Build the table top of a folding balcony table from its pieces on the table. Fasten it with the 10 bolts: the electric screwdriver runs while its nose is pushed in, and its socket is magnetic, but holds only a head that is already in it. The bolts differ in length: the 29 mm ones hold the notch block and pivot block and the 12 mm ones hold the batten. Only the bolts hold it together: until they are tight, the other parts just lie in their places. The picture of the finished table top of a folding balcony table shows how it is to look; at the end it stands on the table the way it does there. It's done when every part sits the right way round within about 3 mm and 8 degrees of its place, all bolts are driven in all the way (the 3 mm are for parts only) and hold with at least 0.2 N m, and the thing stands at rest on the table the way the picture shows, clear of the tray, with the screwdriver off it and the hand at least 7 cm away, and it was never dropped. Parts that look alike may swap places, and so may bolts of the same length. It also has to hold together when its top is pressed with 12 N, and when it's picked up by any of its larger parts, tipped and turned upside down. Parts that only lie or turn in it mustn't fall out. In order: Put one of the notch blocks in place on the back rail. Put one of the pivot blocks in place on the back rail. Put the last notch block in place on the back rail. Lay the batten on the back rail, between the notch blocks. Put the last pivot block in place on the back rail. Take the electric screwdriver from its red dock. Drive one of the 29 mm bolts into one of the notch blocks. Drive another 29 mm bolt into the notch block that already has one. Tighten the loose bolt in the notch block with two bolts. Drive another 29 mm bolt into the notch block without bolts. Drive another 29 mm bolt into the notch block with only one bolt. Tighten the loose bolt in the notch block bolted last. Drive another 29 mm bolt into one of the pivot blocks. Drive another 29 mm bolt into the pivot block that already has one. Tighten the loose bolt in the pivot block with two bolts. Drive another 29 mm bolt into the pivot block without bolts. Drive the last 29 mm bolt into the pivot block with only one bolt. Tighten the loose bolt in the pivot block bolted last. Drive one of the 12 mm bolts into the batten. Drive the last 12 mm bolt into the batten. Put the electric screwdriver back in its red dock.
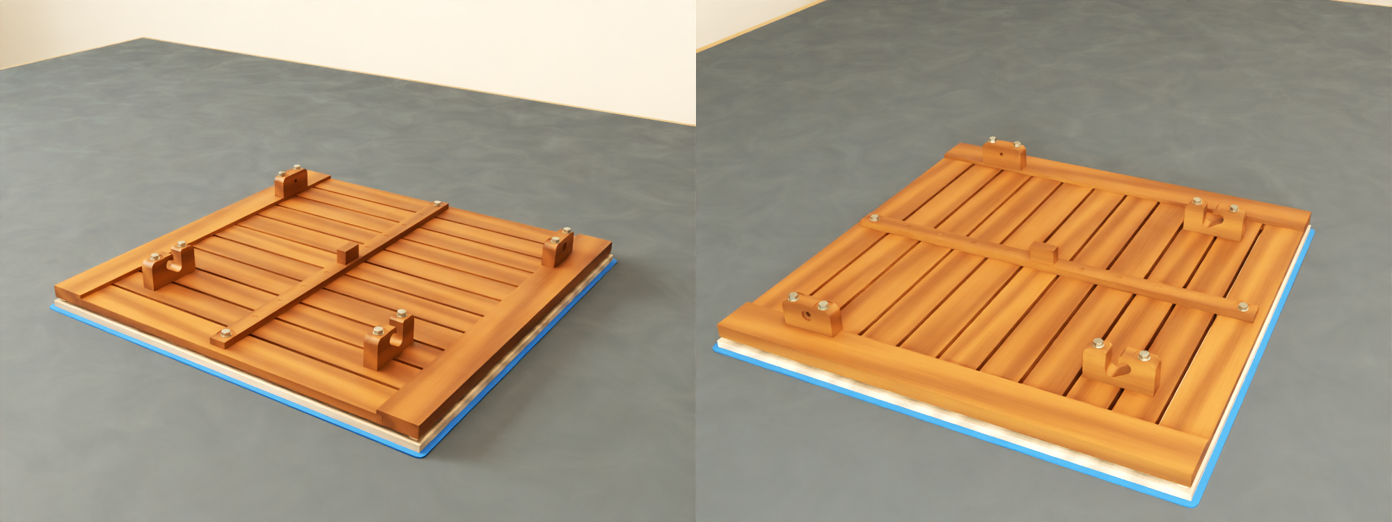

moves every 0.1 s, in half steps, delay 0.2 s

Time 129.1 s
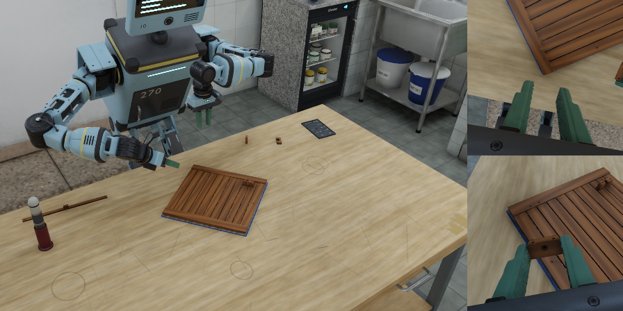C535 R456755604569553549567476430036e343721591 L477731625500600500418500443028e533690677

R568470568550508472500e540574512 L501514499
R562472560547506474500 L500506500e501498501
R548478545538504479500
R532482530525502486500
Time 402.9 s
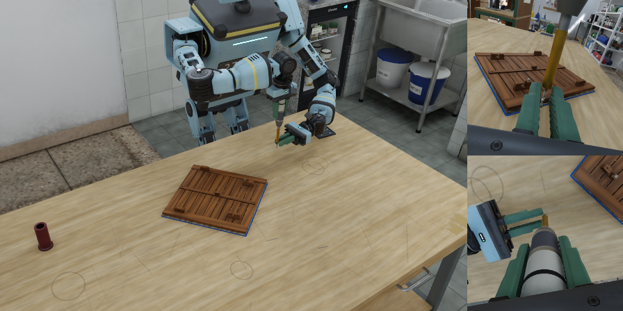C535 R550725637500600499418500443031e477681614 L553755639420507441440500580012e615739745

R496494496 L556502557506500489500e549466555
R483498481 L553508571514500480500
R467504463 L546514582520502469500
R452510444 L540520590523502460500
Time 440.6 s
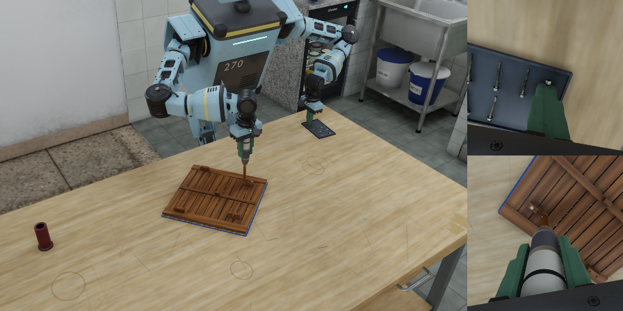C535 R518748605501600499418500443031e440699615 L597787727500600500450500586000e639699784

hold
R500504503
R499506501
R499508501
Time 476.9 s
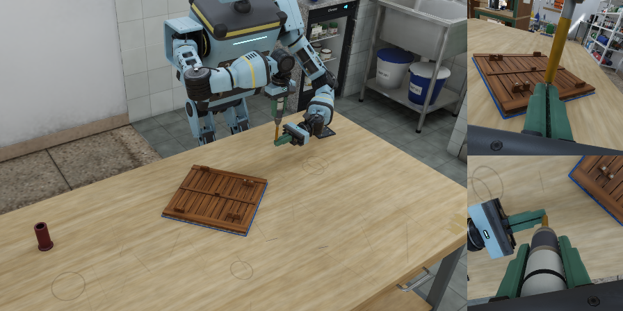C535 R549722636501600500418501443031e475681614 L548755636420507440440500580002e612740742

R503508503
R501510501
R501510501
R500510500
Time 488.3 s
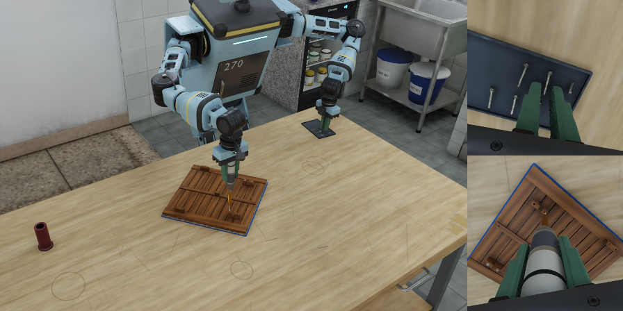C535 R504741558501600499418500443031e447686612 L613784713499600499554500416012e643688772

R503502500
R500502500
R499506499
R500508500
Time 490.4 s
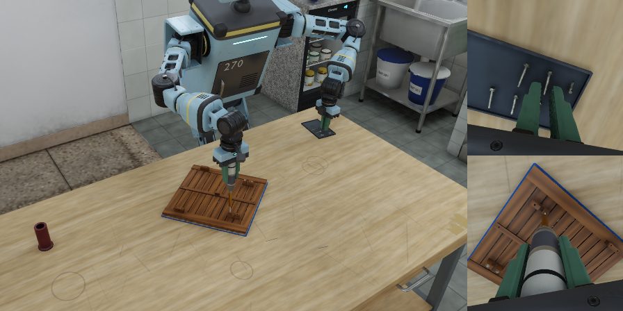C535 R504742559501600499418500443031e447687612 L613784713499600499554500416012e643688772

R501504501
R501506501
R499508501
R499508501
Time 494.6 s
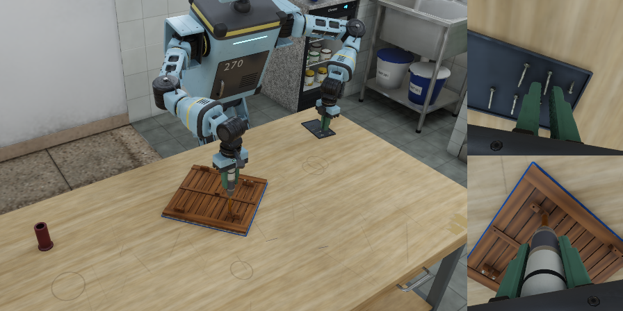C535 R504748559501600499418500443031e447689613 L613784713499600499554500416012e643688772

R497500500
R497500497
hold
R503500497
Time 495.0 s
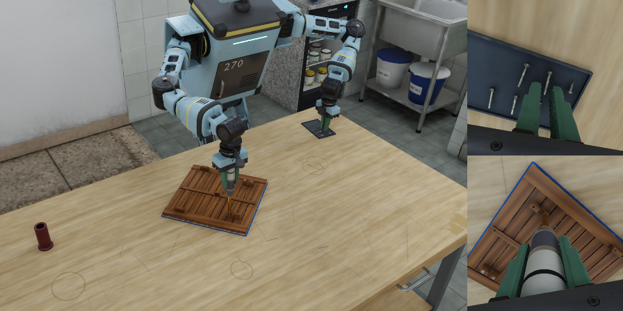C535 R503748559501600499418500443031e447689613 L613784713499600499554500416012e643688772

hold
R503498500
hold
R501498501
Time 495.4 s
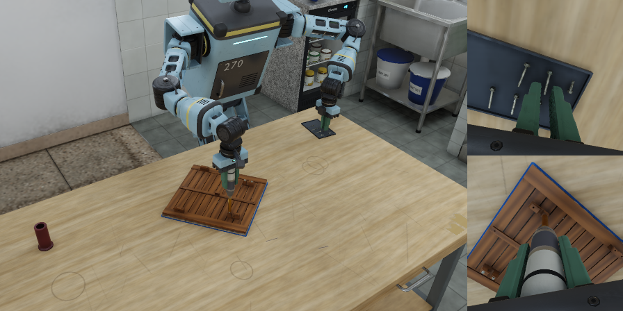C535 R504748558501600499418500443031e447689613 L613784713499600499554500416012e643688772

R500500503
R498500504
R497498503
R496500501
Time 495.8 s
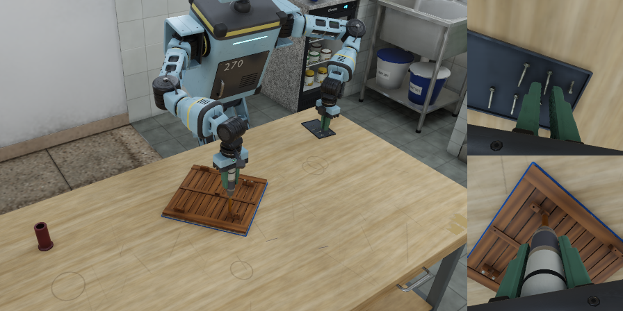C535 R504748559501600499418500443031e447689613 L613784713499600499554500416012e643688772

R497500497
hold
R501500499
R503500500
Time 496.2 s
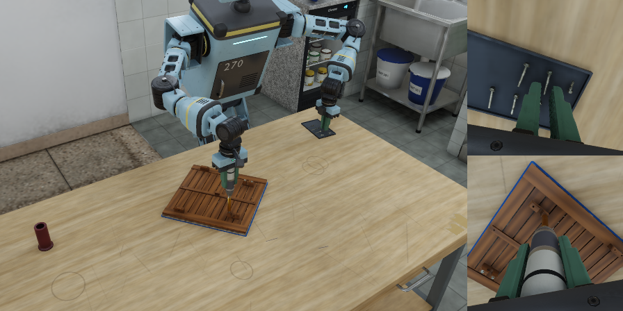C535 R503748559501600499418500443031e447689613 L613784713499600499554500416012e643688772

hold
hold
hold
hold
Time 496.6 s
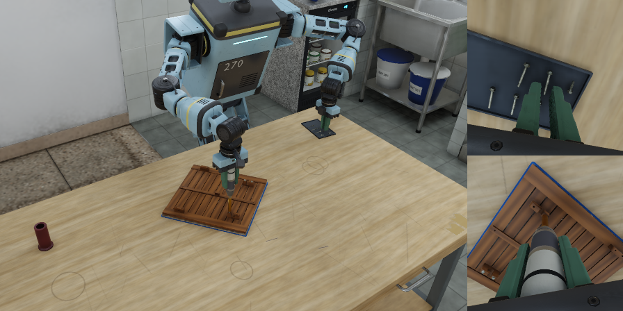C535 R504748559501600499418500443031e447689613 L613784713499600499554500416012e643688772

Re503524503
hold
hold
hold
R500502500
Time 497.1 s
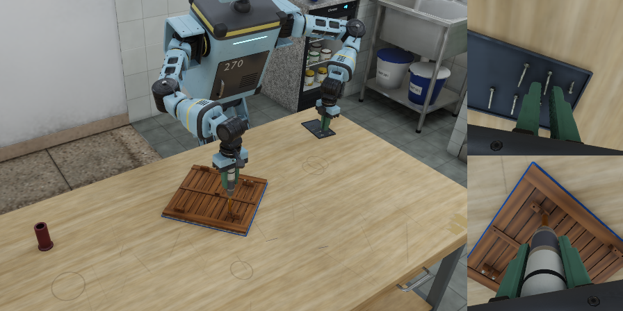C535 R504748559501600499418500443031e447692613 L613784713499600499554500416012e643688772

R500504500
R499510499
R497514500
hold
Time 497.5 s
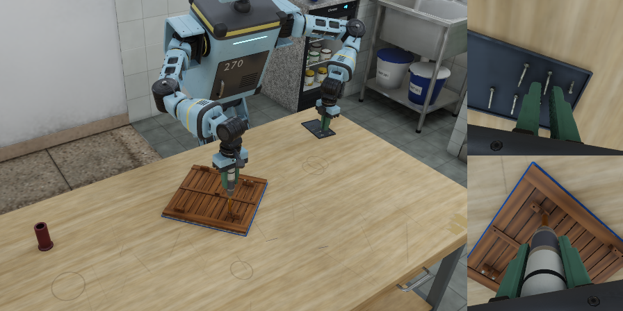C535 R504748559501600499418500443031e447692613 L613784713499600499554500416012e643688772

hold
R497510500
hold
R499510501
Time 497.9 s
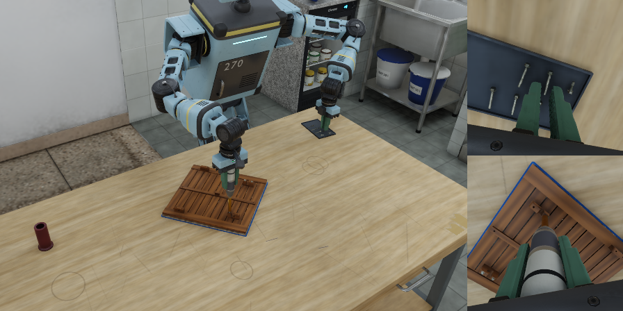C535 R504748559501600499418500443031e447693613 L613784713499600499554500416012e643688772

hold
hold
hold
hold
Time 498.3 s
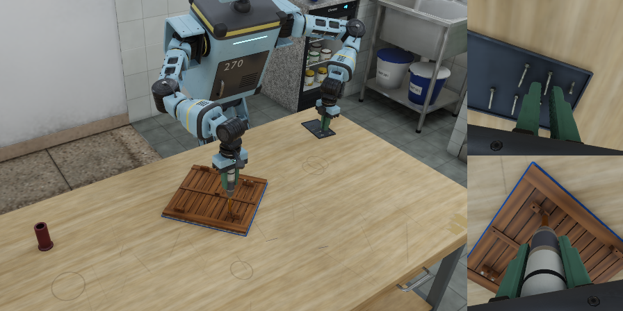C535 R504749559501600499418500443031e447693613 L613784713499600499554500416012e643688772

R497510500
hold
hold
hold
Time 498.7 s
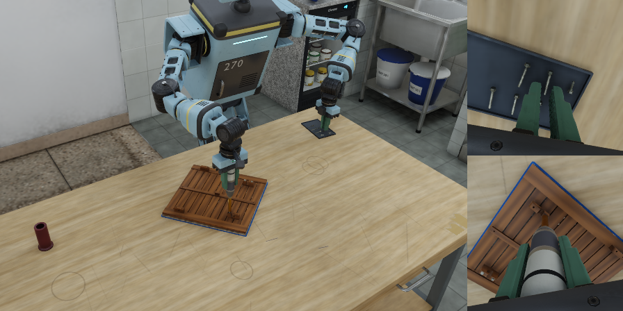C535 R503749559501600499418500443031e447693613 L613784713499600499554500416012e643688772

hold
hold
hold
hold
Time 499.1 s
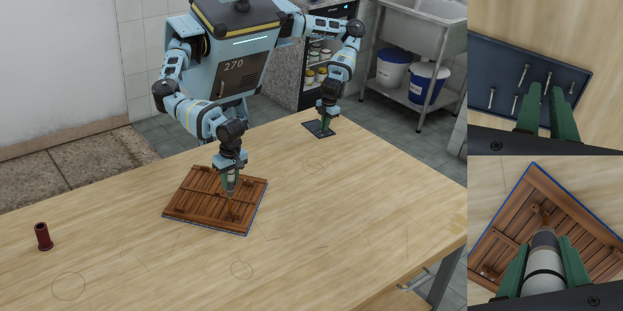C535 R503749559501600499418501443031e447693613 L613784713499600499554500416012e643688772

hold
hold
hold
hold
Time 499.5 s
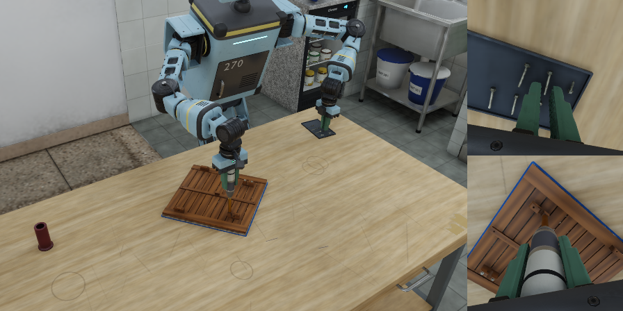C535 R503749559501600499418501443031e447693613 L613784713499600499554500416012e643688772

hold
hold
hold
hold
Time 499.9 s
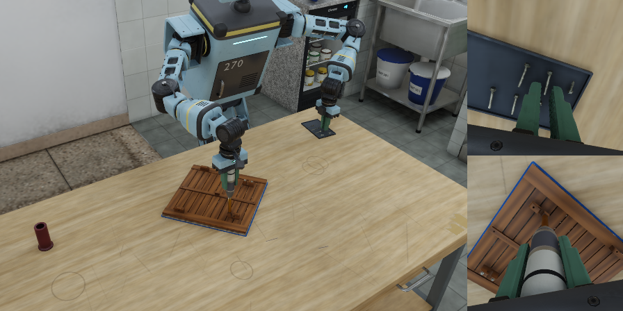C535 R503749559501600499418501443031e447693613 L613784713499600499554500416012e643688772

hold
hold
hold
hold
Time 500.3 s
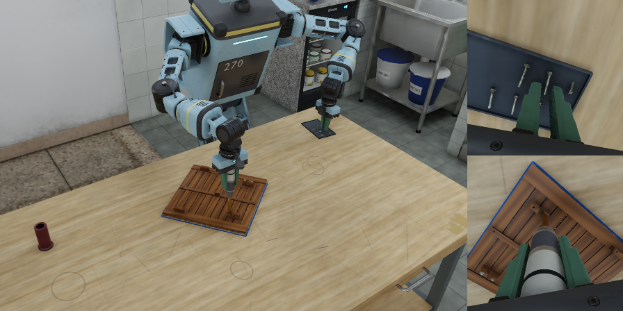C535 R503749559501600499418501443031e447693613 L613784713499600499554500416012e643688772

hold
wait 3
L504502502
L507506502
L508506503
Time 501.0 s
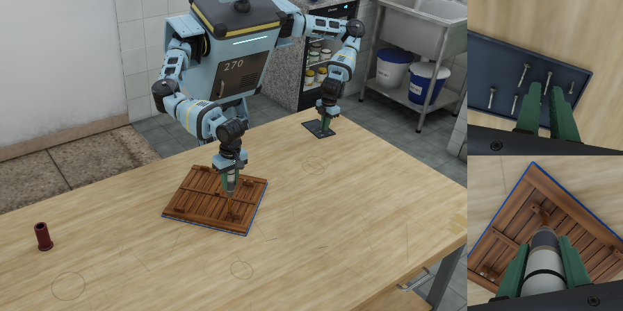C535 R503749559501600499418501443031e447693613 L614784713499600499554500416012e643688772

L505506503
L503506500
L501506499
L500504500
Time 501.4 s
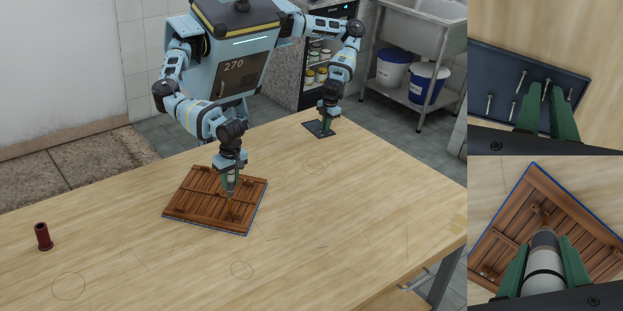C535 R503749559501600499418501443031e447693613 L615785714499600499554500416012e643689772

L499504501
L497506500
L499506499
L501506499
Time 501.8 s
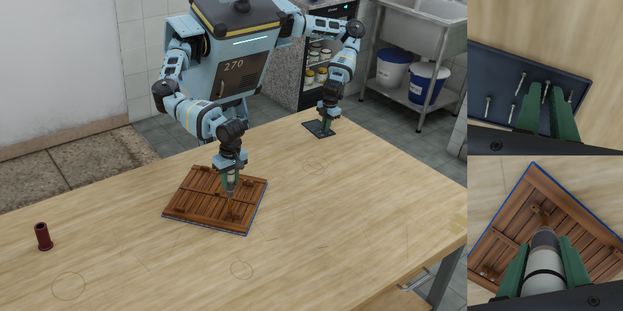C535 R503749559501600499418501443031e447693613 L615786714499600499554500416012e643689772

L501504499
R500500500500500500500 L500500500
hold
hold
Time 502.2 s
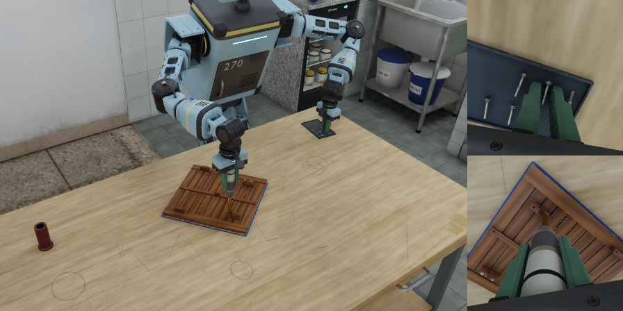C535 R503749559502600499418501443031e447693613 L615787714499600499554500416012e643690772

R500502500
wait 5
L500500500500500500488
hold
R500500500
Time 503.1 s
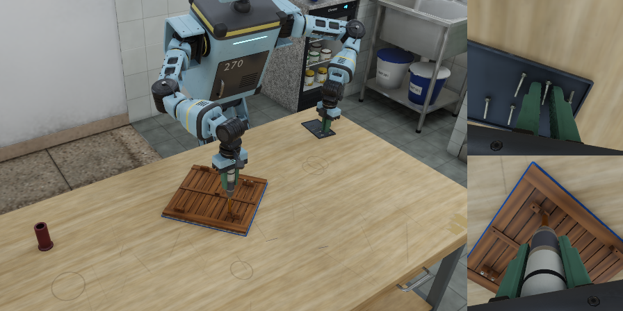C535 R503749559501600499418501443031e447693613 L615787714499600499554500416005e643690772

R500496500
R500492500
R501488499
R501486499
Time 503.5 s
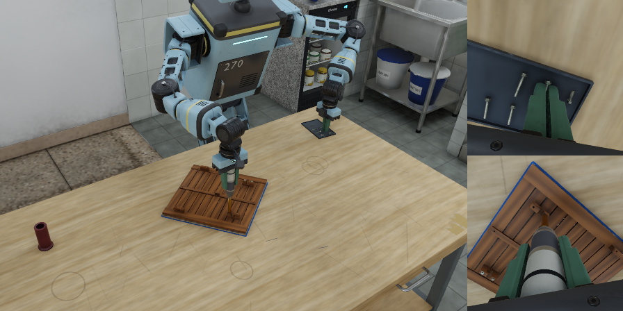C535 R503749559501600499418501443031e447693613 L615787713499600499554500416002e643690772

R500488500
hold
R500496500
hold
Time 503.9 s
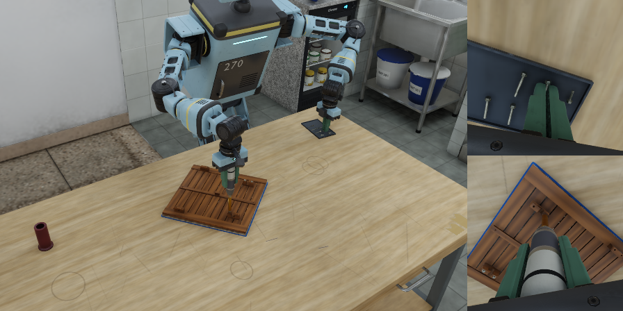C535 R503746559501600499418501443031e447692613 L615787714499600499554500416002e643690772

hold
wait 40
R500490500 L500492500
R500482500 L500480500500502500500
R503468506 L496466496497510503500
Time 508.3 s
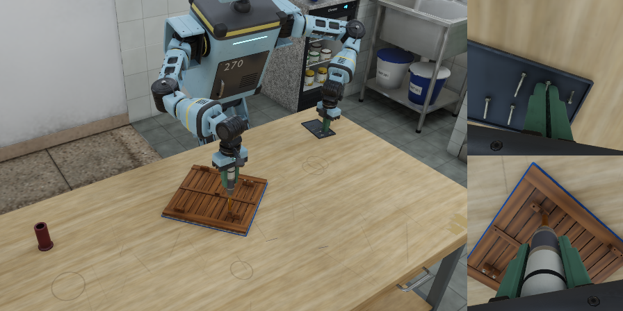C535 R503746559501600499418501443031e447692613 L615786714499600499554500416002e643689772

R505458514 L488458484493522507500
R511456525 L476462468487538512500
R519464536 L464472451479556519500
R527472548 L454478442472568520500e502494485
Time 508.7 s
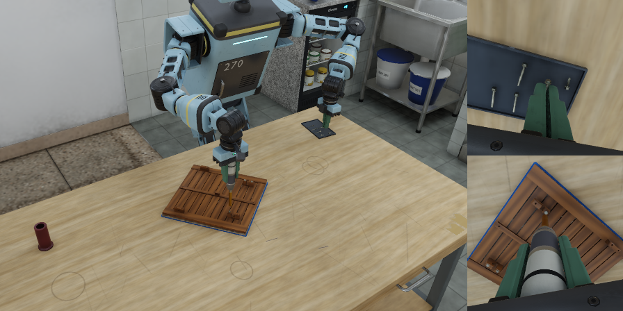C535 R505738562501600499418500443031e445689613 L612778710494600494540497408002e643687775

R531476556 L450480438466570519500
R532478560 L448482436461570516500
R533476561 L450484438457570515500
R535478563 L452482441453570510500e500506479
